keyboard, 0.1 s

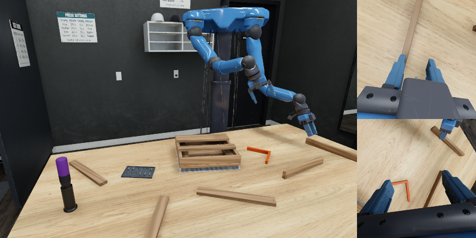R 489 243 1187, 50 87 3, 82 -46 -35, 94. L 813 472 1200, 27 85 -45, -83 -3 -55, 42. Base. Camera 1317, 0 30 95, 100 1 0

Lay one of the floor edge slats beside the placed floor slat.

L> d13 f2 s9 k1 e2 l1
